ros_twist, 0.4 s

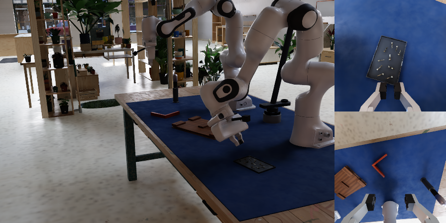R 591 -454 330, 0 0 -100, -17 -99 0, 50. L 466 437 87, -29 55 -78, 88 48 1, 12. Camera 1181 1678 610, -30 -92 -26, -95 32 -3

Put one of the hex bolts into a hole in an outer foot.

right_twist: {linear: {x: 0.000, y: 0.000, z: 0.000}, angular: {x: 0.00, y: 0.00, z: 0.00}}
right_gripper: {position: 0.050}
left_twist: {linear: {x: -0.080, y: 0.081, z: -0.058}, angular: {x: 0.19, y: 0.03, z: -0.69}}
left_gripper: {position: 0.012}
